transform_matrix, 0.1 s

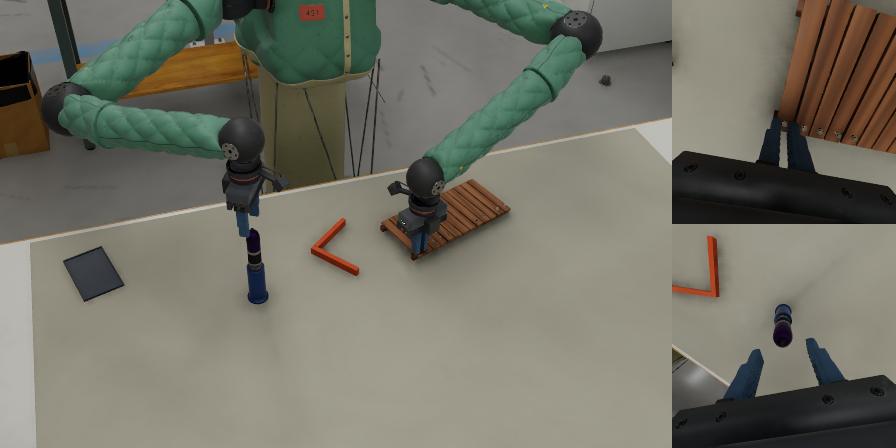R 763 -355 233, 0 0 -100, 86 -51 0, 56. L 755 43 39, 0 0 -100, -30 95 0, 10. Base. Camera 1988 -552 1357, -70 22 -68, 29 96 1
right matrix: 0.508 0.862 0.002 0.763 0.862 -0.508 0.000 -0.355 0.001 0.002 -1.000 0.233; gripper: 0.056
left matrix: -0.954 -0.301 0.002 0.755 -0.301 0.954 0.003 0.043 -0.003 0.002 -1.000 0.039; gripper: 0.010
base: 0.000 0.000 0.000

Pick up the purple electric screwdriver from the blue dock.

right matrix: 0.510 0.860 0.004 0.763 0.860 -0.510 -0.001 -0.355 0.001 0.004 -1.000 0.233
left matrix: -0.953 -0.301 0.004 0.755 -0.301 0.954 0.003 0.043 -0.005 0.001 -1.000 0.039; gripper: 0.021
